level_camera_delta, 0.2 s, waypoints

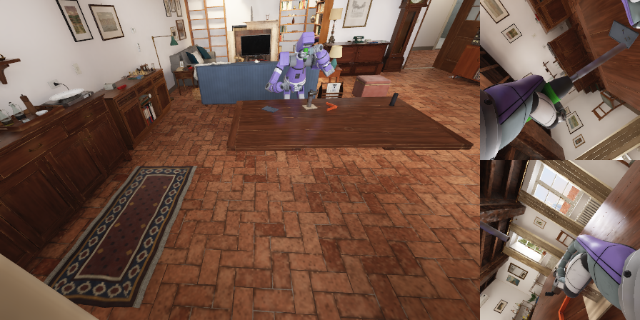R 587 621 2031, 94 -9 -33, -33 0 -94, 0, tips 18 41 106, 19 53 107, 7 45 64, -10 43 57. L 556 350 1977, -32 10 -94, 94 -8 -32, 0, tips 14 -39 123, 18 -47 124, 6 -40 76, -10 -38 73. Base. Camera 1571, -3 59 81, 100 5 0

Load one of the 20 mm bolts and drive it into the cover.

R500500500500500500500t500502498i501496498m500500500r500500500 L500500500501500500500t508474488i505524487m500498496r500497493 B500500500
